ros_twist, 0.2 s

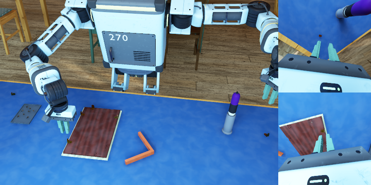R 537 -198 91, 0 0 -100, 3 -100 0, 12. L 335 638 208, 0 0 -100, -87 -50 0, 26. Base. Camera 1293 247 878, -80 -13 -59, -16 99 0

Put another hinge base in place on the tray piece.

right_twist: {linear: {x: 0.000, y: 0.000, z: 0.000}, angular: {x: 0.00, y: 0.00, z: 0.00}}
right_gripper: {position: 0.012}
left_twist: {linear: {x: -0.005, y: 0.072, z: -0.209}, angular: {x: -0.01, y: 0.01, z: 0.00}}
left_gripper: {position: 0.026}
cmd_vel: {linear: {x: 0.000, y: 0.000}, angular: {z: 0.00}}
